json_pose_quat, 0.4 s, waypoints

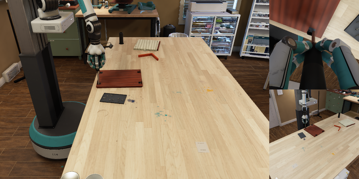R 418 -284 906, 0 -1 -100, -47 -88 1, 25, tips 0 -20 145, 17 -6 146, 12 16 146, -13 18 146, -21 -7 146. Base. Camera 683 -1569 1505, -2 86 -52, 100 2 0
{"arm": {"position": [0.418, -0.284, 0.906], "rotation": [0.003, 0.970, -0.245, 0.000], "gripper": 0.025, "thumb": [0.000, -0.020, 0.145], "index": [0.017, -0.006, 0.146], "middle": [0.012, 0.016, 0.146], "ring": [-0.013, 0.018, 0.146], "little": [-0.021, -0.007, 0.146]}, "base": [0.000, 0.000, 0.000]}

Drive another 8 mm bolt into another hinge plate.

{"arm": {"position": [0.417, -0.284, 0.902], "gripper": 0.011, "thumb": [-0.001, -0.013, 0.142], "index": [0.006, -0.002, 0.141], "middle": [0.005, 0.007, 0.141], "ring": [-0.006, 0.005, 0.140], "little": [-0.008, -0.001, 0.139]}}
